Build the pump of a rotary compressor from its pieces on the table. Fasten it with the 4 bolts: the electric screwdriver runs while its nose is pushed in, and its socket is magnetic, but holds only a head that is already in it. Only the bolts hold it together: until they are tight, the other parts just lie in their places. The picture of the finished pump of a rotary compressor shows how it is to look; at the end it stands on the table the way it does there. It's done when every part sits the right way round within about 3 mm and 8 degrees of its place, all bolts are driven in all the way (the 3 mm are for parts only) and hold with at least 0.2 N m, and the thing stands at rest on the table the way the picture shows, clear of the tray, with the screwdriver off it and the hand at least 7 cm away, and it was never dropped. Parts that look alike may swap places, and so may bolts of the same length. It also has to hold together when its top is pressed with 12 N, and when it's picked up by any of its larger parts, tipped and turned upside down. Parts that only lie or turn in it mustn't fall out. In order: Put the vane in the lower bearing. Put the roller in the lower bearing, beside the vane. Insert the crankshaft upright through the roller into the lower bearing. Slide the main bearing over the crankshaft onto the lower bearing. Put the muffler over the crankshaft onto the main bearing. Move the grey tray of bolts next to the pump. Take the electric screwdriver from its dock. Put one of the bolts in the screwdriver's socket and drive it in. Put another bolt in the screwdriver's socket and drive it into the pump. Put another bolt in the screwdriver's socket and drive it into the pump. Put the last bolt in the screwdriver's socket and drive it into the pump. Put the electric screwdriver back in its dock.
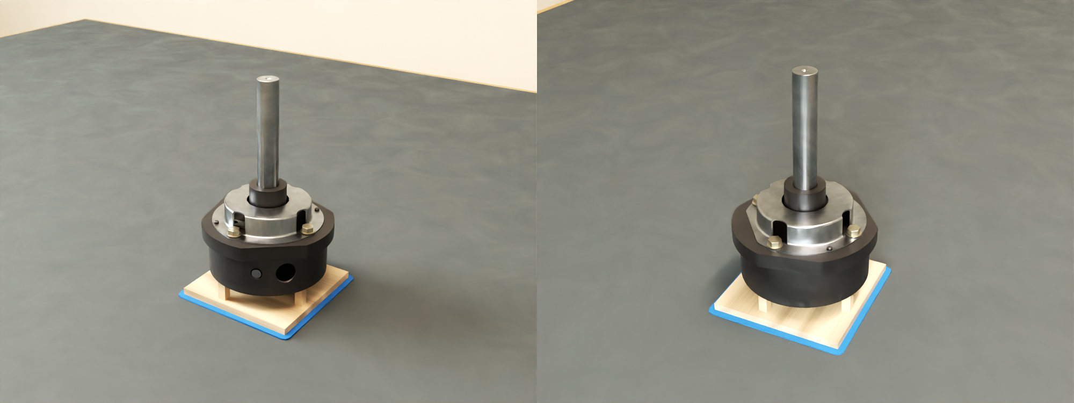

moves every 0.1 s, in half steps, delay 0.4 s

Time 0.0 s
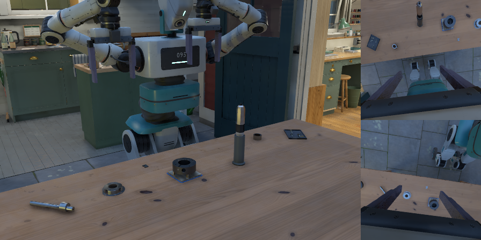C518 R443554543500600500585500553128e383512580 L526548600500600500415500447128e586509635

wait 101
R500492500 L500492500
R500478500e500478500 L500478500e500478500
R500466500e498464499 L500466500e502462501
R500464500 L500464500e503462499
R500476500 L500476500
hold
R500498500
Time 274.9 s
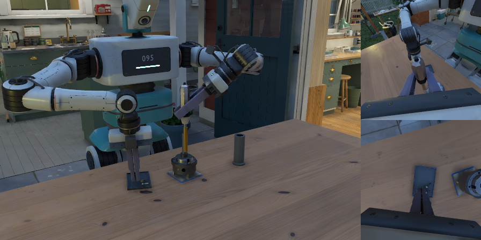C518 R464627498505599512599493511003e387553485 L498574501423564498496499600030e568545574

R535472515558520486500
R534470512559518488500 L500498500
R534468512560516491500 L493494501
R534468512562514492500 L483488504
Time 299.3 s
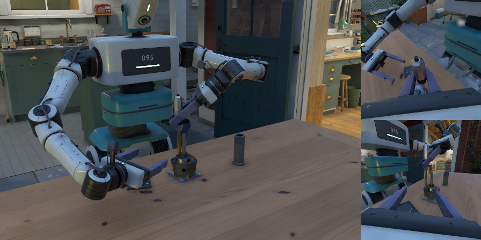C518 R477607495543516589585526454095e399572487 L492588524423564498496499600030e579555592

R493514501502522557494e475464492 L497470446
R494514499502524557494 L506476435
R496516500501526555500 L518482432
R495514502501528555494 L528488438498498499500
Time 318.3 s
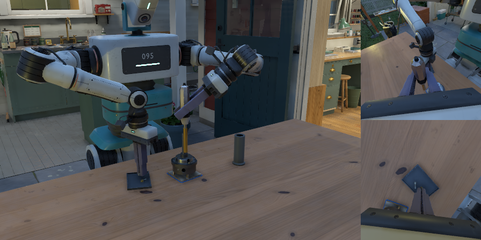C518 R468628510503600506420499560003e400532482 L497574501423564497496499600030e568546574

R513492499514444473500e475518502
R513492499513446471500 Le500500500
R513490499511446468500e481522503
R513490499512446466500
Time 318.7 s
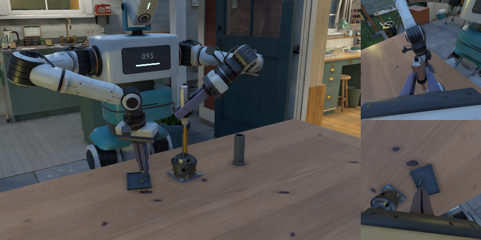C518 R471625510511597522403505523003e393536483 L497574501423564497496499600030e568546574

R514486497511446463500
R512490498509448463500
R512488497508450460500
R512488498507452457500
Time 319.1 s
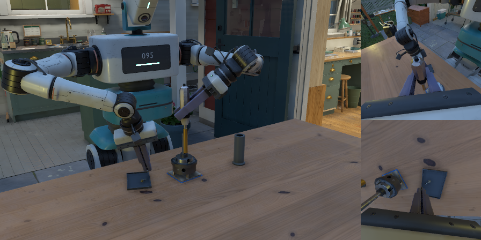C518 R474623510520590538405527484003e388541483 L497574501423564497496499600030e568545574

R511488500505454457500
R512488498504456454500
R512488497505458452500
R510488496504460450500
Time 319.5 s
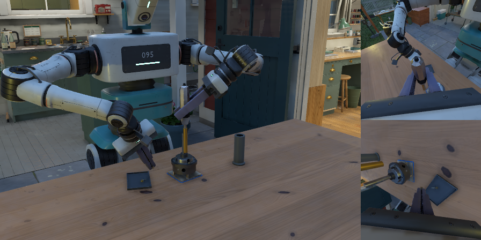C518 R477620509527580554430554454003e387547484 L497575501423564497496499600030e568546574

R510486498502462449500
R510486498500464448500
R512486498501466446500
R512486498500468444500
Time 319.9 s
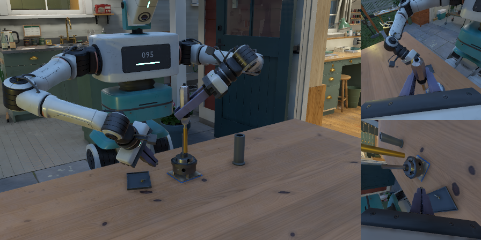C518 R479617509533567567471574440003e387555485 L497575501423564497496499600030e568546574

R510486496500472444500
R510486496500474444500
R510486496499476441500
R510486496498480438500 L496496500
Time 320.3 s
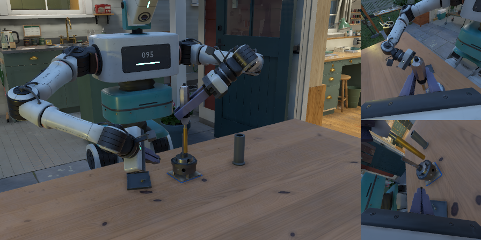C518 R481614508538551577519577439003e390562486 L497575501423564497496499600030e568546574

R511486494498482438500e524530504 L488490503
R511486494497484440500 L476482505
R511484494497486440500 L465476505
R509486495498490445500 L451472507
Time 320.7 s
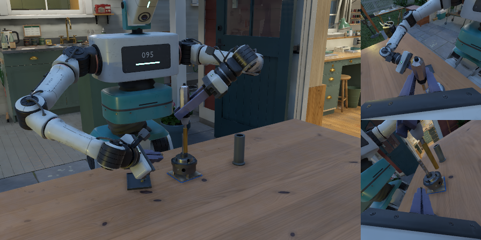C518 R483612507541536584557562445003e393568488 L497575501423564497496499600030e568546574

R506490496496494453500 L441468510
R505492498498496464500 L446472510
R503496499499498476500 L457480508
R502498501499500487500 L473490506
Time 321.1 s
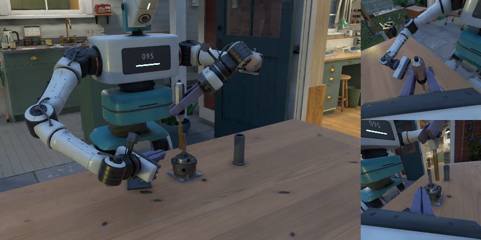C518 R486608505543518588584527453003e399574489 L492571501423564497496499600030e568545573

R502500501500500496500 L485496505
R500500500 L493502501
L498504499
L501504498
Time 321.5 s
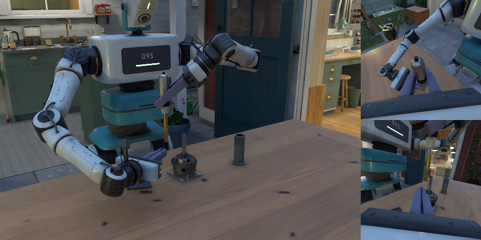C518 R487607505544506590590500456003e403579491 L480566504423564497496499600030e565541570

hold
L502500501
hold
hold
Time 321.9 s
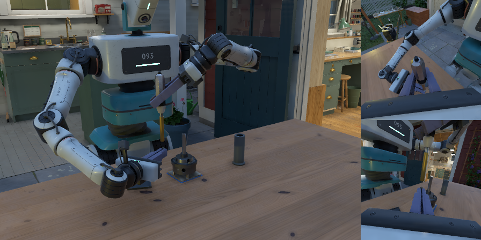C518 R487606505544505590590500456003e404579491 L479566504423564497496499600030e565542570

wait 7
L500500500
L500504500
L499508502
L501508503
L502506501
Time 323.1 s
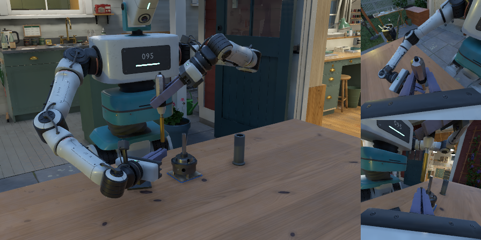C518 R487606505544506590590500456003e404579491 L479566504423564497496499600030e565542570

L500506500
L500508500
L502508501
L502508501
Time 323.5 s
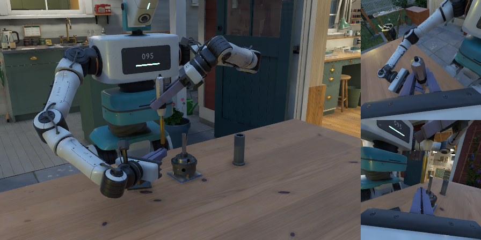C518 R487606505544506590590500456003e404579491 L479568504423564497496499600030e565543570

L500508500
L500508500
L500506500
L499506502
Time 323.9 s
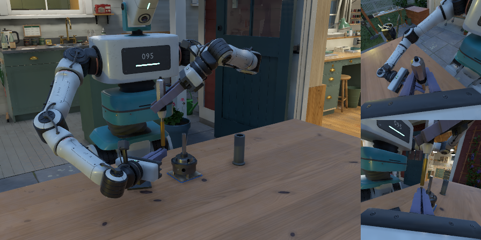C518 R487607505544506590590500456003e404579491 L479570504423564497496499600030e565544570

R500498500 L499508502
L500510500
L500512500
L500514500
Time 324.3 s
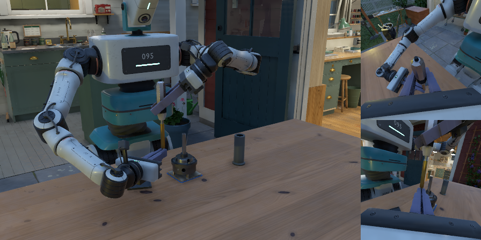C518 R487607505544506590590500456003e404579491 L479572504423564497496500600030e566545571

L499514502
L499516502
L499516502
L499516502
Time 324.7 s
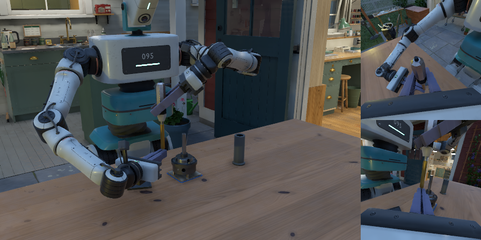C518 R487607505544507590590500456003e404579491 L479573504423564497496500600030e566545571

hold
R502492501503500499504
hold
R500498500500500500500 L500498500500500500500
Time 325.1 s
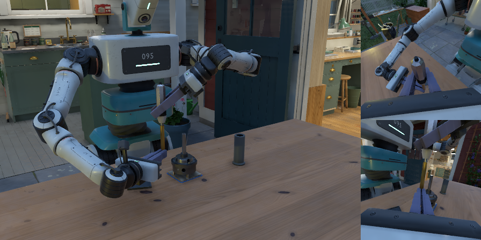C518 R487607505544507590590500456004e403579491 L479574504423564497496500600030e566546571

hold
hold
hold
R499500502502500501504 L499506502
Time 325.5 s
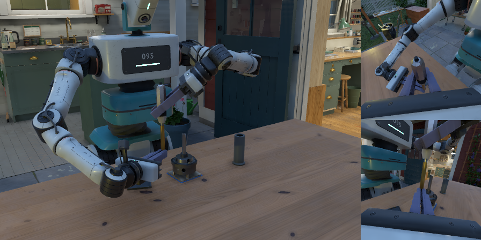C518 R487607505544507589590500456004e403579491 L479573504423564497496500600030e566546571

hold
hold
hold
hold
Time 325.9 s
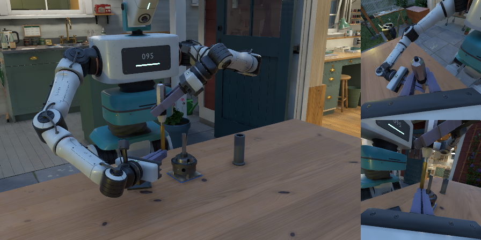C518 R487607505544507589590500456003e403579491 L479573504423564497496500600030e566546571

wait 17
R500498500501500498515
R500498500501500498512
hold
hold
R498502499499500502540
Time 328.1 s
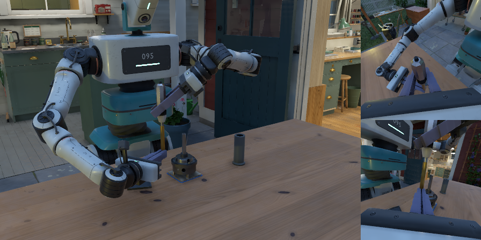C518 R487608505544507589590500456003e403579491 L479573504423564497496500600030e566546571

R497502497499500502540 L501496498
R497500492500500500540 L505496498
R493500486500500500540 L514496493
R486498481500500500540 L526496489502500501500
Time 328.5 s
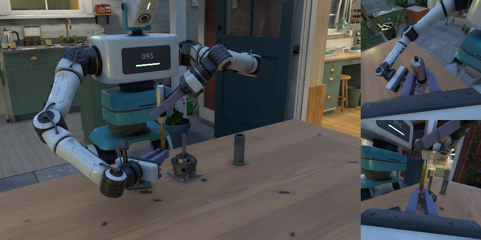C518 R487607505544506589590499456016e403579491 L479574504423564497496500600030e566546571

R478496475500500500540 L541498489
R475496472501500498540 L553500492
R474494474503498499540 L559500499
R478492480503498499533 L560500506
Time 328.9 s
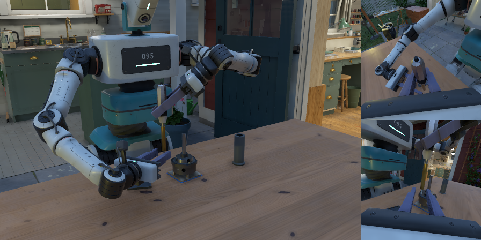C518 R485607502544507589590500456054e404578491 L481574503423564497496500600030e566546571

R482494486 L559502519
R486498492 L554502532
R493498497 L542504544
L529504549
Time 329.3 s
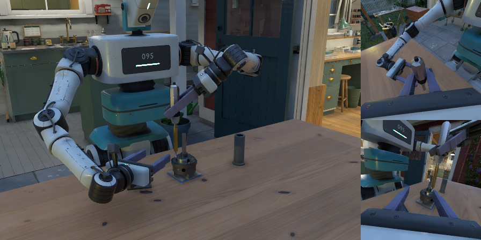C518 R480606497544505590590500456095e405577490 L493574502423563497496499600030e569546574

L515506552
L505506550
L498508540
L494512530
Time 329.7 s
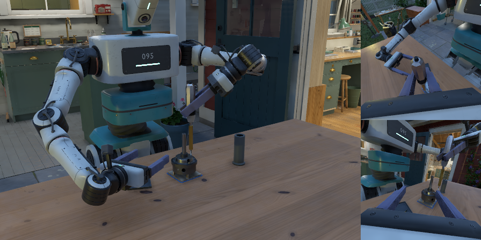C518 R478605495544505590590500456100e404577490 L504575509423564497495499600030e575548584

L493518517
L497522507
L501520503
L500516500
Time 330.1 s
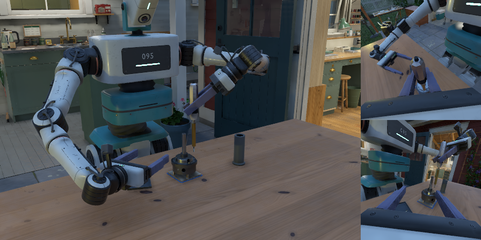C518 R478605495544505590590500456100e404577490 L504577519423564497496499600030e579549592

L498510499
L498506499
hold
hold
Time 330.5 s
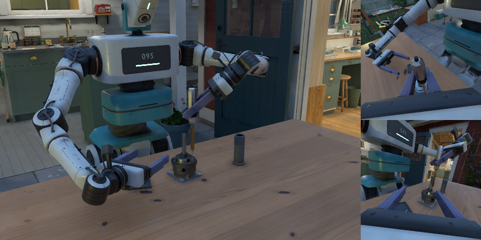C518 R478605495544505590590500456100e404577490 L504581521423564497496499600030e580551593

hold
hold
hold
hold
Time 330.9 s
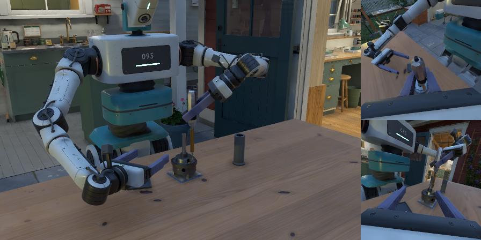C518 R478605495544505590590500456100e404577490 L503583521423564497496499600030e579552593

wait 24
L501496498
L503494499
hold
L501498498
L501502498
L500504500
L500506500
L501506498
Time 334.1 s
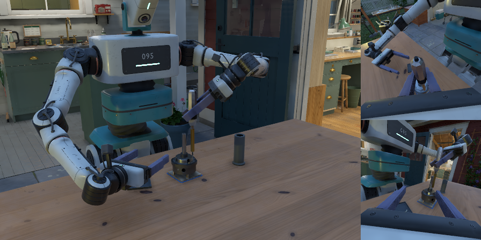C518 R478605495544505590590500456100e404577490 L504582521423564497496499600030e579551593

L501506498
L500506500
L501508503
L501508503
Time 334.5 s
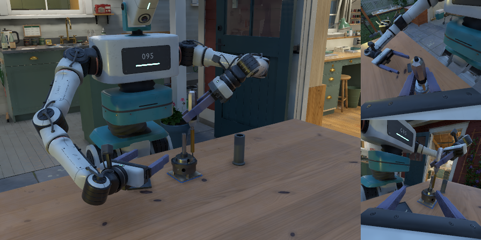C518 R478605495544505590590500456100e404577490 L504583520423564497496499600030e579552593

L500508500
L500506500
hold
hold
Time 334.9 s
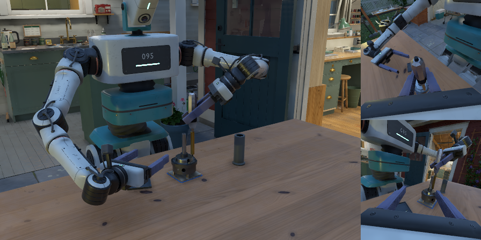C518 R478605495544505590590500456100e404577490 L504585520423564497496499600030e579553593

hold
hold
hold
L500506500
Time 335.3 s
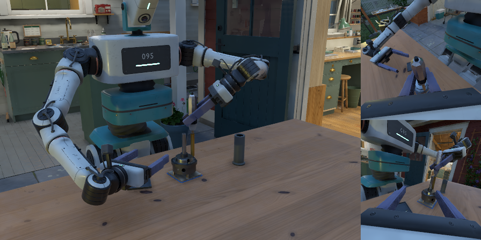C518 R478605495544505590590500456100e404577490 L504586520423563497496499600030e579553593

L500510500
L500516500
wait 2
L500510500
L500512500
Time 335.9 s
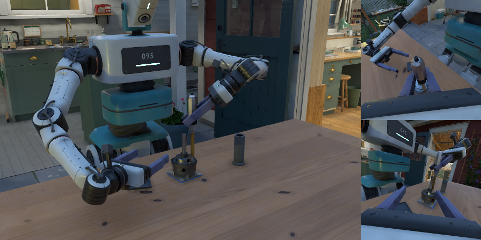C518 R478605495544505590590499456100e404577490 L504587520423564497496499600030e579554593

hold
hold
L500512500
hold
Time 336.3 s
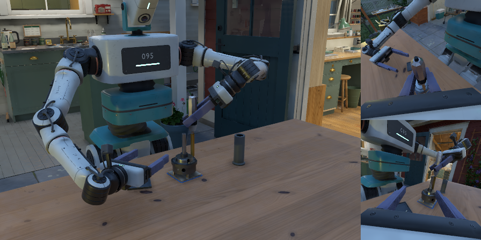C518 R478605495544505590590499456100e404577490 L504587520423563497496499600030e579554593

hold
hold
L500512500
hold
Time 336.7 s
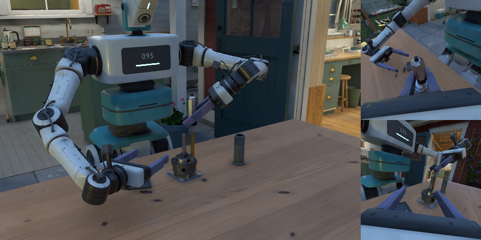C518 R478605495544505590590499456100e404577490 L504588520423563497496499600030e579554593

hold
L500512500
hold
hold
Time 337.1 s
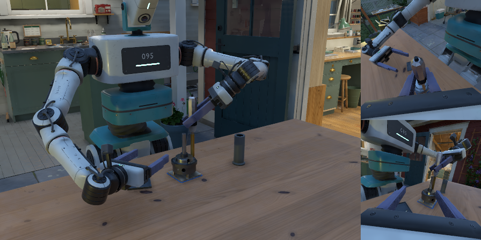C518 R478605495544505590590499456100e404577490 L504588520423564497496499600030e579554593

L500512500
hold
L500512500
hold
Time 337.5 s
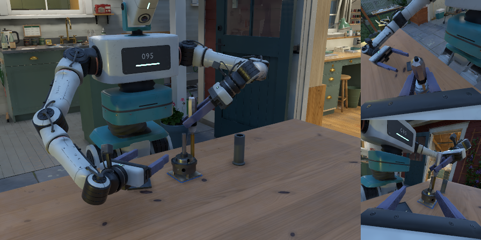C518 R478605495544505590590499456100e404577490 L504588520423564497496499600030e579554593

L500512500
hold
L500512500
hold
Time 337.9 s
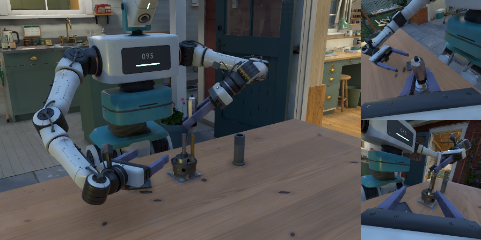C518 R478605495544505590590499456100e404577490 L504588520423563497496499600030e579554593

L500512500
hold
L500512500
hold
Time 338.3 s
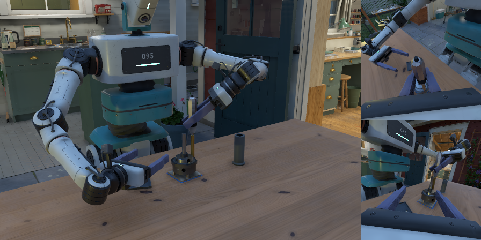C518 R478605495544505590590499456100e404577490 L504589520423564497496499600030e579554593

L500512500
hold
L500512500
hold
